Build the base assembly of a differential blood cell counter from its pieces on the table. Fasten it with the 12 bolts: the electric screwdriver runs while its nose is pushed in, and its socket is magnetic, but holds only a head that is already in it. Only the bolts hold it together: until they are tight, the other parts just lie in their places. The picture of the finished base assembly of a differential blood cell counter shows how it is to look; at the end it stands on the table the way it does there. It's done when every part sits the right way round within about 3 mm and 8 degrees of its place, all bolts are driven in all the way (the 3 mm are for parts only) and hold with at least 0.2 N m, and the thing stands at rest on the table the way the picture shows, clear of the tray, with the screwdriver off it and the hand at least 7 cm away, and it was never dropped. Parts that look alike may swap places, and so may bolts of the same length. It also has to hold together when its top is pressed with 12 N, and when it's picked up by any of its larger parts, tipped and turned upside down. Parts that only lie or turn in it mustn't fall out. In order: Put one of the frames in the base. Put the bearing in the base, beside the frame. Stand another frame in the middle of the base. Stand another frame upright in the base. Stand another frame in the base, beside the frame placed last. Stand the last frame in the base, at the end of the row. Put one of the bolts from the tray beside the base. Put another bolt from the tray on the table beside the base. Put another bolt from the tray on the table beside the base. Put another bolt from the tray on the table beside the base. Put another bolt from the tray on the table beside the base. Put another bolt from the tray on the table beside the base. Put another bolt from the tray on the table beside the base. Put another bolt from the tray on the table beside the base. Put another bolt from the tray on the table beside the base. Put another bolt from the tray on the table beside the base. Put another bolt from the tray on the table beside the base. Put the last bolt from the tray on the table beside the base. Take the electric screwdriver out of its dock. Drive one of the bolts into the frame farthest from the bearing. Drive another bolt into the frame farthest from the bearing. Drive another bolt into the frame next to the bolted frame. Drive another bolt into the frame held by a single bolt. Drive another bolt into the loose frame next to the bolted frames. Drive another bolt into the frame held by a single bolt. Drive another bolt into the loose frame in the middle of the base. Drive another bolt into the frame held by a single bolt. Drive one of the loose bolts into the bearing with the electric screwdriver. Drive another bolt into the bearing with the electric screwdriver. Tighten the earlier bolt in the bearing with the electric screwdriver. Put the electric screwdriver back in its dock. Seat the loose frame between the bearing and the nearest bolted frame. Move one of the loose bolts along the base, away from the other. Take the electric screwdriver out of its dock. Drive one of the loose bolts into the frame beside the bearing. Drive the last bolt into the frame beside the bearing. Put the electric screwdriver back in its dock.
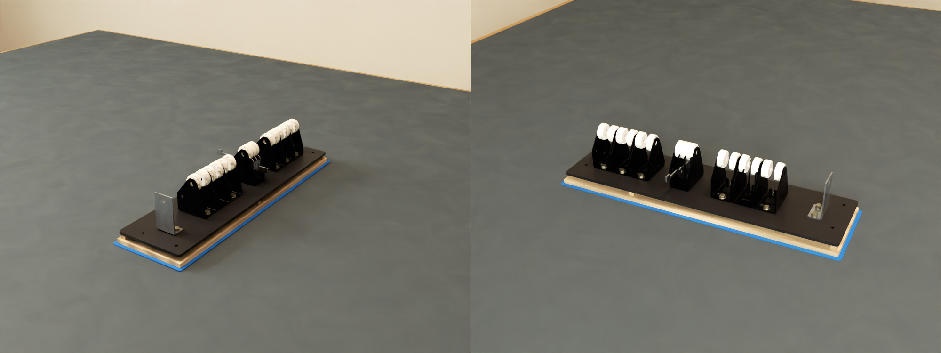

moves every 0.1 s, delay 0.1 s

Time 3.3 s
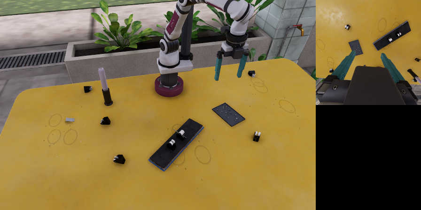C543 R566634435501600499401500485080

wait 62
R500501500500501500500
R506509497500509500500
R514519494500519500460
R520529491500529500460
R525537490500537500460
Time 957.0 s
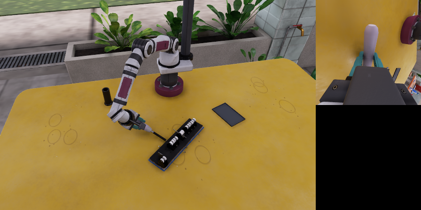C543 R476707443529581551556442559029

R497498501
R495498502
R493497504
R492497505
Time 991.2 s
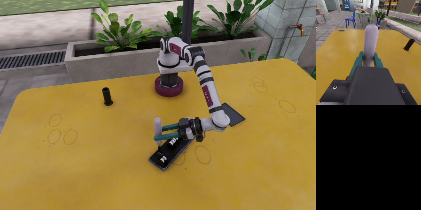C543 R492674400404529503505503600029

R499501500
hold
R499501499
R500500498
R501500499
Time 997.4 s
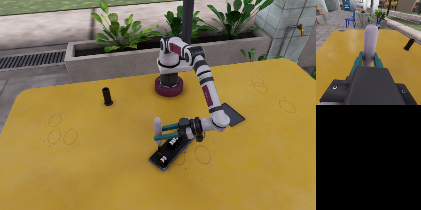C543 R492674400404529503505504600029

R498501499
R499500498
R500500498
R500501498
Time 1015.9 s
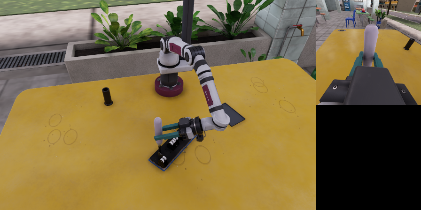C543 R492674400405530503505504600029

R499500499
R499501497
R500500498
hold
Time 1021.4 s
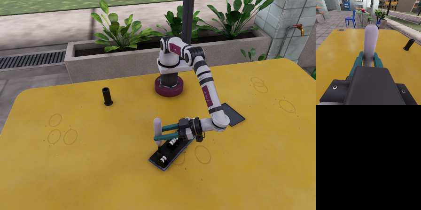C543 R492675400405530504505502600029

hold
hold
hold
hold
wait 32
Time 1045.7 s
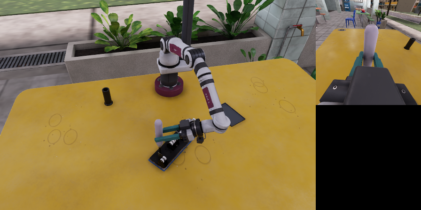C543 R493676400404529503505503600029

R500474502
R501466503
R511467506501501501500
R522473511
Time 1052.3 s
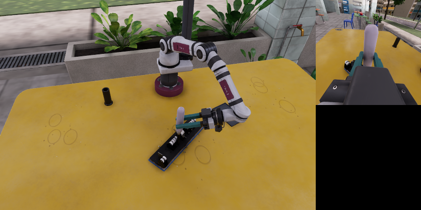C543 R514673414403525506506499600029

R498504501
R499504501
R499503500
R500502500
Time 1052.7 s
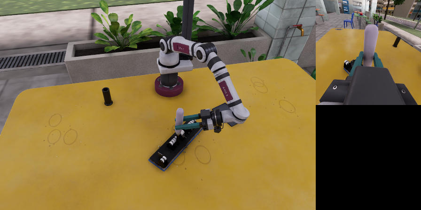C543 R513674414403525506506499600029

R500503501
R501501500
hold
R500500500
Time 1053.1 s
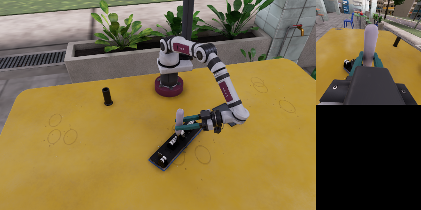C543 R513675414403525506506499600029

R499501500
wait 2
R499502500
R499503501
R499504501
R499504501
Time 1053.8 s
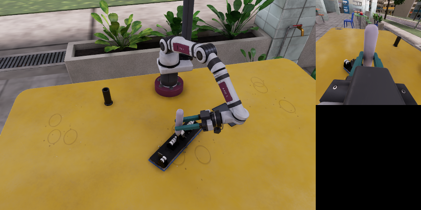C543 R513676414403525506506500600029

R499504501
R499504501
hold
hold
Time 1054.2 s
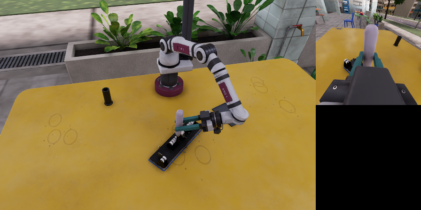C543 R513677414403525505505500600029

R499502501
hold
hold
hold
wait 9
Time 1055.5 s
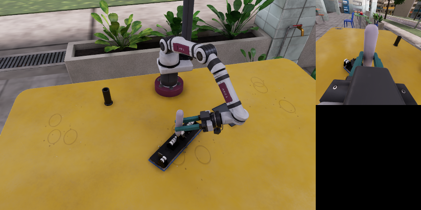C543 R513677414403525506506500600029

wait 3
R500497500
R500487500
R501476500
R504464499
R499464501499501498500
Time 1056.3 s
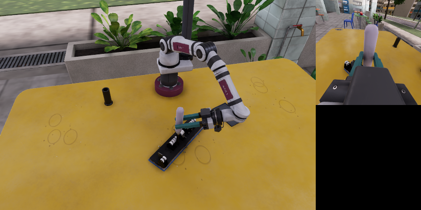C543 R513671414403525506506499600029

R488472503497503493500
R475485506495505488500
R464499510494507483500
R459509514492508479500
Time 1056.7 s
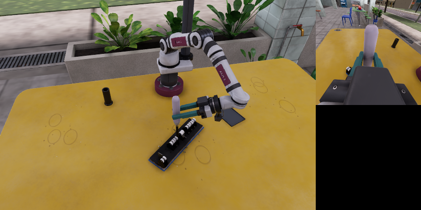C543 R508660415407536508509503600029

R458516517491509477500
R460519520491510476500
R463521521491511476500
R465523521491512476500
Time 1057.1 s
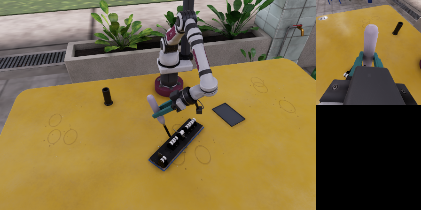C543 R490667422426566513525509596029

R465525520491512476500
R467527520491512477500
R470529521492513477500
R474532521492513478500
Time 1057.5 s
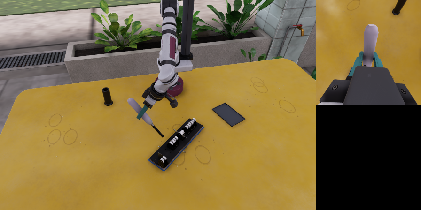C543 R475679431457590513545509589029

R478536519493512478500
R485537514494511481500
R494536507496508488500
R500531502498504494500
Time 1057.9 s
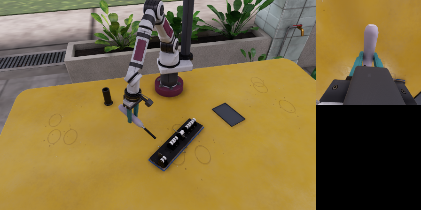C543 R466695438491599507563500578029

R504523499
R504513498
R502505499
hold
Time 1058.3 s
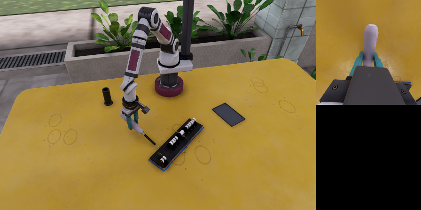C543 R466706439497600506566498575029

R501499500500500499500
hold
R500499500
hold
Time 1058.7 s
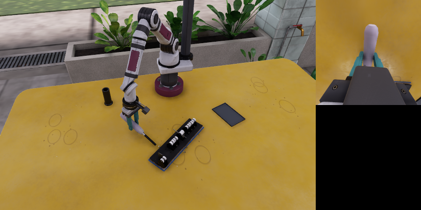C543 R467706438498600506566497575029

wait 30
R501500500
R504502501
R506503501
R505502499
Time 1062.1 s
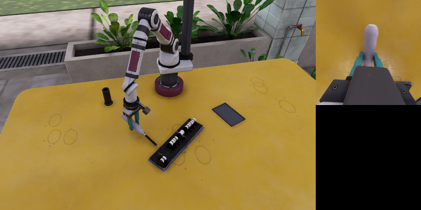C543 R468707439498600506566497575029

R504501498
R503500498
R502500499
R502500499
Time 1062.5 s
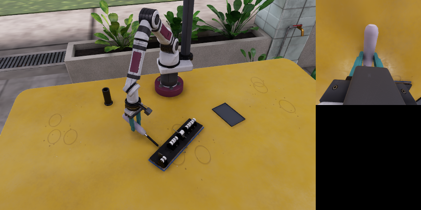C543 R470708438498600505566497575029

R502500499
R502500499
R502500499
R501499499
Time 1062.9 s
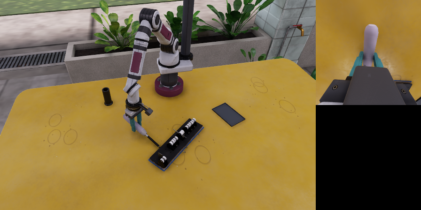C543 R470708438498600505566497575029

R501499499
R501500499
hold
R500500499
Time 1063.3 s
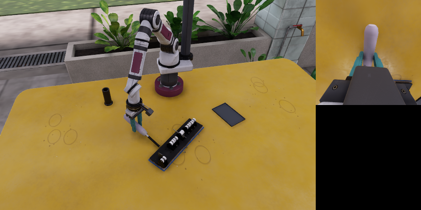C543 R471708437498600505566497575029

R500500499500500501500
R499499501
R497498502
R495497503
R494496504
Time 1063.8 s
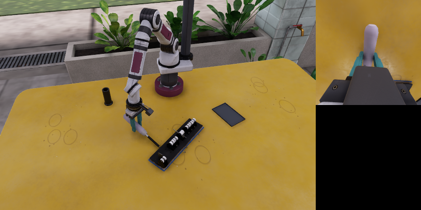C543 R470708437497600505566498575029

R493496506
R494497505
R497498503
hold
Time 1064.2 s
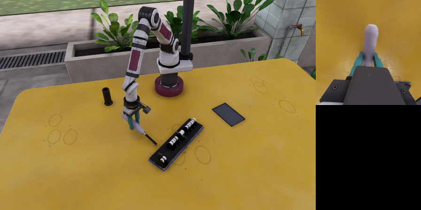C543 R467707440497600505566498575029

hold
hold
hold
hold
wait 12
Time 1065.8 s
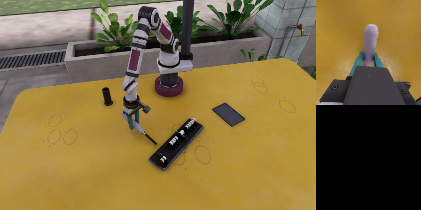C543 R467706440497600505566498575029

hold
hold
hold
hold
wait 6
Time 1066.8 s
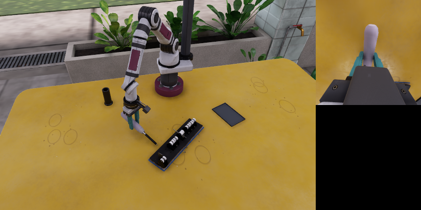C543 R467706440497600505566498575029

hold
hold
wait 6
R500495500
R500490500
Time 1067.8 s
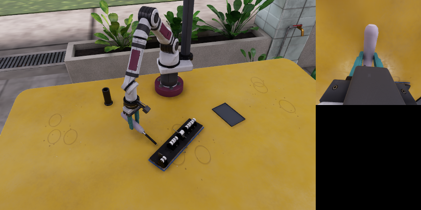C543 R467706440497600505566498575029

R499485500
R499481501
R500478495501498504500
R501476487502494510500
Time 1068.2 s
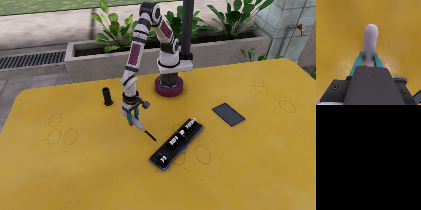C543 R467699440497600505565498576029

R504473480503491516500
R508470476503488521500
R512469472504487524500
R516470470506487524500
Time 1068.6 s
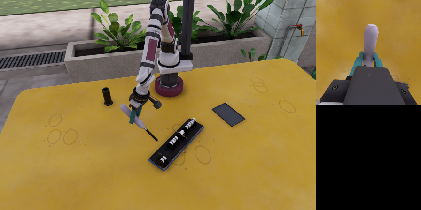C543 R470685429464593508549512586029

R519471468507487524500
R521473468507488524500
R524475469508488524500
R527477470509489524500
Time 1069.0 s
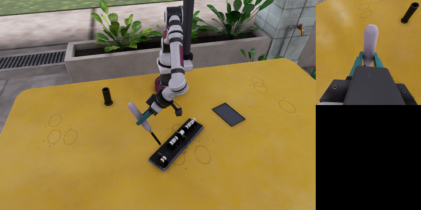C543 R477674417435575508530516594029

R529480471510490525500
R531483471510490525500
R530492472510491523500
R528503474509493521500
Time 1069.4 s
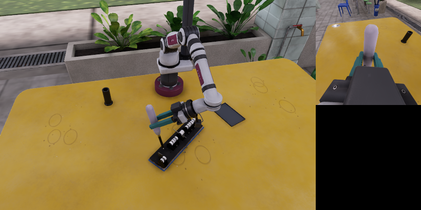C543 R491665405411545506511509599029

R519514482506496514500
R507520491503498506500
R499516497
hold
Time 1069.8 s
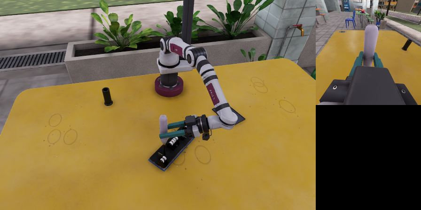C543 R497671398404529504505503600029

R499502500
hold
hold
hold
hold
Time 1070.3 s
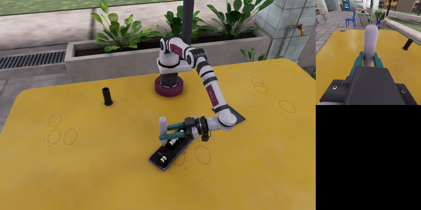C543 R497671398404529504505503600029

hold
hold
hold
hold
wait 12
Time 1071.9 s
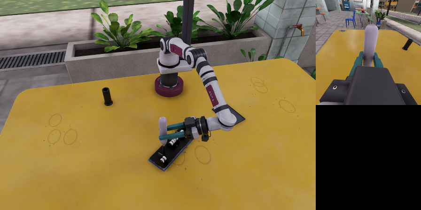C543 R497671398404529504505503600029

hold
hold
hold
hold
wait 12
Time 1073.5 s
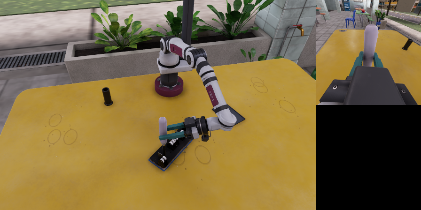C543 R497671398404529504505503600029

hold
hold
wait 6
R498501499
R497504497
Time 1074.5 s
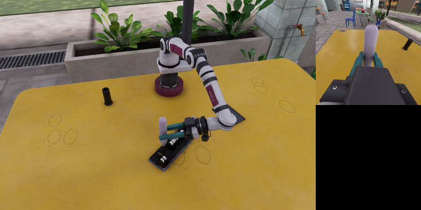C543 R497671398404529504505503600029

R497505497
R498504497
R499502498
R500501500
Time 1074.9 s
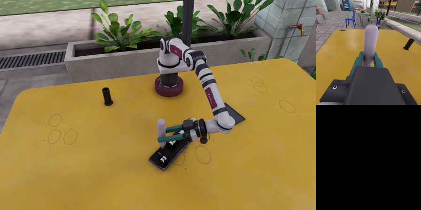C543 R496673397404529504505503600029

hold
R501500500
R501501500
hold
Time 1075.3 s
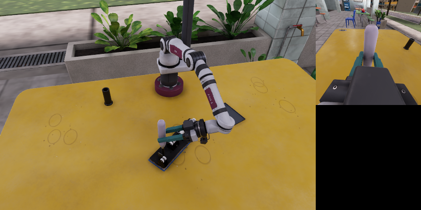C543 R496674397405529504505503600029

R500501500
hold
R500501500
R500502500
hold
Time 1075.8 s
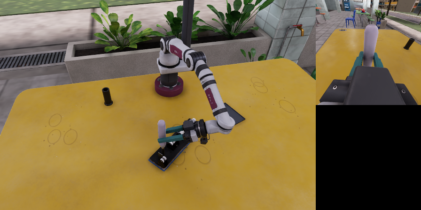C543 R496674397404529504505503600029

hold
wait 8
R499501501
R499500502
R499499501
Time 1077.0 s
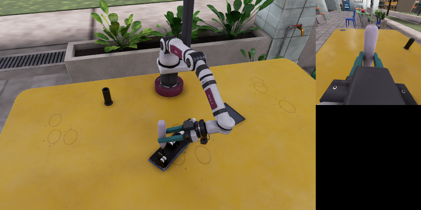C543 R496674397404529504505503600029

hold
R500499499
hold
R501500499
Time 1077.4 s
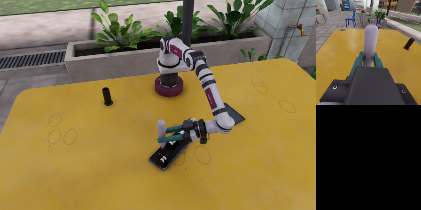C543 R496674397405529504505503600029

hold
R501499501
hold
R500499501
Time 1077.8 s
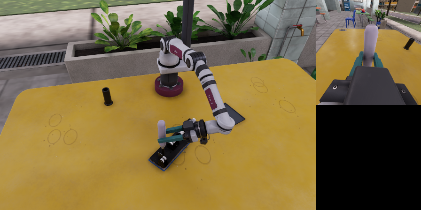C543 R496674397404529504505503600029

R499500501
hold
R498499500
hold
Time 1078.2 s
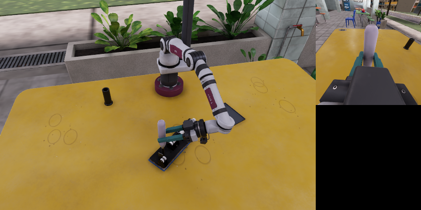C543 R496674397405529504505503600029

R499500499
R500500499
R501500500
R502500500
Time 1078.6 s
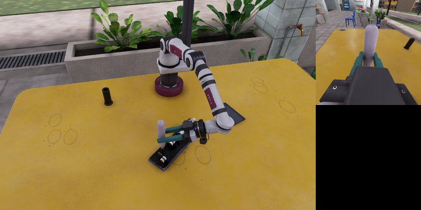C543 R495674397405530504505503600029

hold
hold
hold
hold
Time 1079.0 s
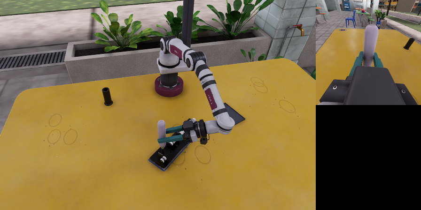C543 R496675397404529504505503600029

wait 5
R500500500
hold
R500501500
hold
R499501500
R499501500
